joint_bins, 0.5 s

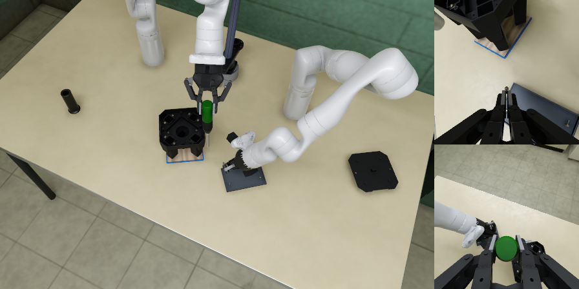R joints 34 27 -42 75 45 67 119, 444 133 1135, 49 19 -85, 37 -93 0, 31. L joints -41 50 -53 116 12 30 108, 446 210 843, -1 -53 -85, -88 40 -24, 2. Camera 1017 433 1987, -47 -22 -85, -43 90 1

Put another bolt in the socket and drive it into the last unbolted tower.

132 133 129 126 131 126 125 0 75 208 98 115 92 151 144 0
